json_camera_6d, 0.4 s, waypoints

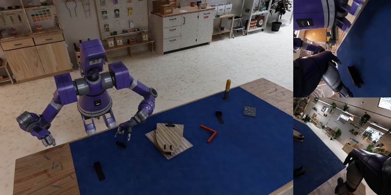R -530 275 1175, 39 88 27, 72 -10 -69, 29, tips 16 16 107, 16 77 108, 6 43 74, -10 40 66. L -176 287 1480, -29 94 -17, 90 20 -39, 64, tips 15 7 124, 15 -100 125, 6 -43 74, -10 -40 66. Base. Camera 1104, -5 -84 -54
{"right": {"position": [-0.530, 0.275, 1.175], "rotation": [0.579, -0.462, 0.672, 0.718, -0.102, -0.688], "gripper": 0.029, "thumb": [0.016, 0.016, 0.107], "index": [0.016, 0.077, 0.108], "middle": [0.006, 0.043, 0.074], "ring": [-0.010, 0.040, 0.066]}, "left": {"position": [-0.176, 0.287, 1.480], "rotation": [0.337, 0.265, 0.903, 0.896, 0.203, -0.394], "gripper": 0.064, "thumb": [0.015, 0.007, 0.124], "index": [0.015, -0.100, 0.125], "middle": [0.006, -0.043, 0.074], "ring": [-0.010, -0.040, 0.066]}, "base": [0.000, 0.000, 0.000]}

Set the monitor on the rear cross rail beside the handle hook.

{"right": {"position": [-0.530, 0.275, 1.175], "rotation": [0.579, -0.462, 0.672, 0.718, -0.102, -0.688], "gripper": 0.029, "thumb": [0.016, 0.016, 0.107], "index": [0.016, 0.077, 0.108], "middle": [0.006, 0.044, 0.073], "ring": [-0.010, 0.040, 0.066]}, "left": {"position": [-0.182, 0.325, 1.492], "rotation": [0.338, 0.264, 0.903, 0.896, 0.201, -0.395], "gripper": 0.064, "thumb": [0.015, 0.007, 0.124], "index": [0.015, -0.100, 0.125], "middle": [0.006, -0.044, 0.074], "ring": [-0.010, -0.040, 0.066]}, "base": [0.000, 0.000, 0.000]}
